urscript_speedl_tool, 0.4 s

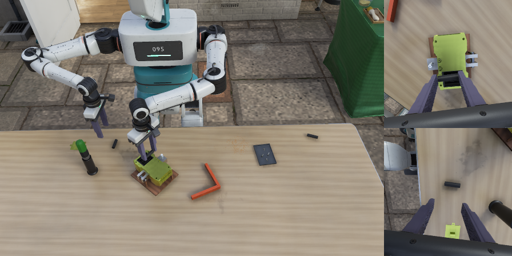R -438 1076 962, 0 100 0, -15 0 -99, 64. L -206 1041 797, 1 100 1, -62 1 -79, 49. Base. Camera 1173, -2 75 67, 100 3 0

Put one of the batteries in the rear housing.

speedl(in_tool([0.000, 0.000, 0.000, 0.00, 0.00, 0.00]), a=5) # right
rq_move(127) # right
speedl(in_tool([-0.015, 0.017, 0.055, 0.00, 0.01, 0.13]), a=5) # left
rq_move(168) # left
set_base([0.000, 0.000, 0.000])
